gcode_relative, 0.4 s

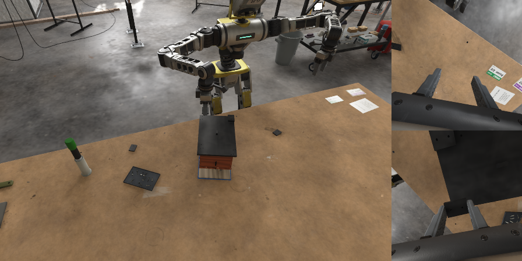R 469 -371 234, 0 1 -100, 93 -37 0, 42. L 400 321 271, 0 0 -100, -31 95 0, 63. Base. Camera 1278 -695 960, -67 23 -71, 32 95 0

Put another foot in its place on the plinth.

T1 G91 G1 X-2.5 Y-7.6 Z-23.7 A0.0 B0.0 C0.0 S31.7
